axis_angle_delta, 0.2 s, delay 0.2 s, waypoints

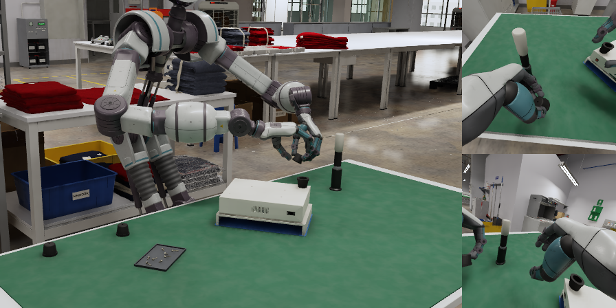R 787 -192 192, 30 51 -80, 82 28 49, 55, tips 21 20 153, 34 96 154, 9 96 155. L 706 15 123, -22 -46 -86, -96 -7 29, 25, tips 22 -36 153, 34 -80 154, 9 -81 154. Base. Camera 1620 -2029 715, -50 83 -26, 85 52 3

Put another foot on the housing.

right position: -2.7 4.2 0.5; rotation: 0.80 -0.43 0.41 16.5; gripper: 5.6; thumb: 0.0 0.0 0.0
left position: 0.0 0.5 2.2; rotation: -0.83 0.50 0.26 15.7; gripper: 1.0; thumb: 0.1 -1.2 -0.3; index: -0.1 0.6 -0.1; middle: 0.0 0.7 -0.2
base: 0.0 0.0 0.0
